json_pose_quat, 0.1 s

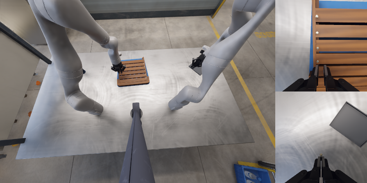R 372 -532 116, 1 21 -98, -31 -93 -21, 2. L 383 130 80, -1 -3 -100, 5 -100 3, 12. Camera -104 -3 800, 36 -2 -93, -6 -100 0
{"right": {"position": [0.372, -0.532, 0.116], "rotation": [0.107, -0.982, 0.156, 0.012], "gripper": 0.002}, "left": {"position": [0.383, 0.130, 0.080], "rotation": [0.013, 1.000, 0.025, -0.004], "gripper": 0.012}}

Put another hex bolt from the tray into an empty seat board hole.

{"right": {"position": [0.376, -0.488, 0.128], "rotation": [0.151, -0.988, 0.044, -0.002], "gripper": 0.000}, "left": {"position": [0.383, 0.095, 0.111], "rotation": [0.049, 0.999, 0.021, -0.002]}}
